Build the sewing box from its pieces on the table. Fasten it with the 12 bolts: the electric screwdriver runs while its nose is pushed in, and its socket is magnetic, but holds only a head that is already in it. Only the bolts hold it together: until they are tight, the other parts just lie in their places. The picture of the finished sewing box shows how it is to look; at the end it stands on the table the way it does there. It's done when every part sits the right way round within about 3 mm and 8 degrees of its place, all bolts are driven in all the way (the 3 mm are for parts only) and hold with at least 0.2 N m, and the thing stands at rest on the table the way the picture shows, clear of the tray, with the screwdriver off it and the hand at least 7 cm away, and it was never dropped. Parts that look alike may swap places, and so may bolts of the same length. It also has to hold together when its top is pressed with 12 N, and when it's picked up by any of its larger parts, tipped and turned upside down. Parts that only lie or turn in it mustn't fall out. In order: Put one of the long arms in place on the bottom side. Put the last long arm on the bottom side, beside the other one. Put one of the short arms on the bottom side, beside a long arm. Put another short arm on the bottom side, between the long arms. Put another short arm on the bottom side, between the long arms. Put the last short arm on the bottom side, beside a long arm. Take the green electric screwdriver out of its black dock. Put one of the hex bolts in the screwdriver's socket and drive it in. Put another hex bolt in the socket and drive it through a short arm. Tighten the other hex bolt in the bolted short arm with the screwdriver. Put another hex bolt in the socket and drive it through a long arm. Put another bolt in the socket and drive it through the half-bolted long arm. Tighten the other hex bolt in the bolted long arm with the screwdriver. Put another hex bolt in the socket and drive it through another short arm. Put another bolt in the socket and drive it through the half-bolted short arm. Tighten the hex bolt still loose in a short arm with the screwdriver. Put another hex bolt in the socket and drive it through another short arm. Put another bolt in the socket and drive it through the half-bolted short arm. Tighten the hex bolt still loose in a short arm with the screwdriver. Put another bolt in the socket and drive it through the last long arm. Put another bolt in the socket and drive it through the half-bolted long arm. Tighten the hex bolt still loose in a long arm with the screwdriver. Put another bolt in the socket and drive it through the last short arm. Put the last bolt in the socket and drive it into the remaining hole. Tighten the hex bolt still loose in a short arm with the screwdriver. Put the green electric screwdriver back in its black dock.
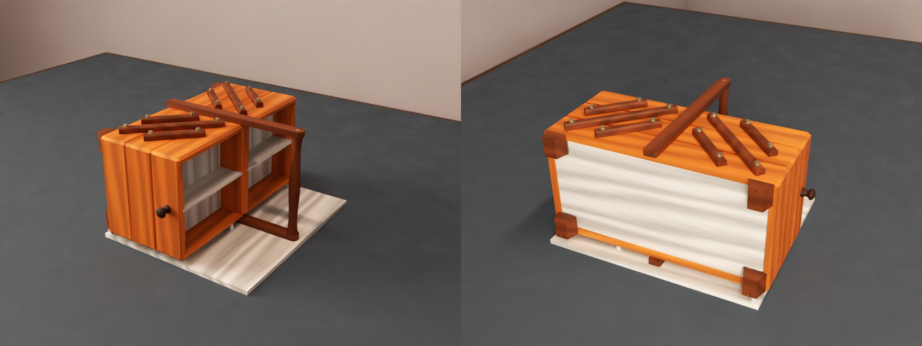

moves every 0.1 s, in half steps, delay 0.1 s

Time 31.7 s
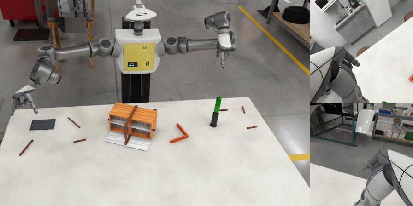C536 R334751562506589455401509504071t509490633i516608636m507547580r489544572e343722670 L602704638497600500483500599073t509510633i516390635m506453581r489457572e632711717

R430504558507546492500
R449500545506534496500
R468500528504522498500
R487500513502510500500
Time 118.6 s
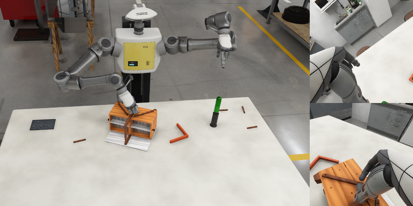C536 R477782610535591524532512406002t518537622i519564623m506547580r489543571e367750647 L603705638497600500483500599073t509510633i516390635m506453581r489457572e633711717

R397480479t499493500i499508500
R397490477
R397502477
R399510477500502500500
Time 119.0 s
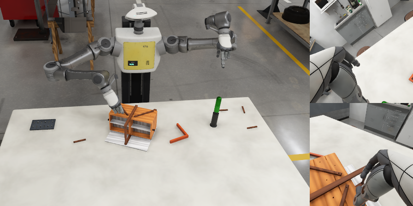C536 R455781605535591524532512406012t517531622i518571623m506547580r489543571e351741660 L603704638497600500483500599073t509510633i516390635m506453581r489457572e633710718

R401520479
R405534482
R409546484
R411554486
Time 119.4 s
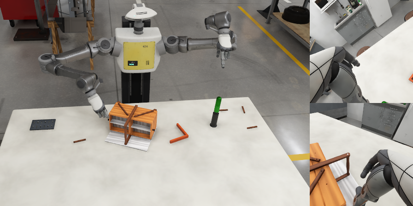C536 R437788601536590523532512406012t516531622i518571623m506547580r489543571e341736673 L603704638497600500483500599073t509510633i516390635m506453581r489457572e633710718

R413558488
R415560484500502500500
R417560483e489498521
R417562483 Le498504494
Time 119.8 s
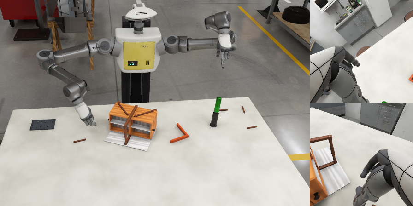C536 R418801597536590523531512406012t516531622i518571623m506547580r489543571e337735680 L602704638497600500483500599073t509510633i516390635m506453581r489457572e633711717

R417560485500502502500
R415560484
R417562487
R425556485
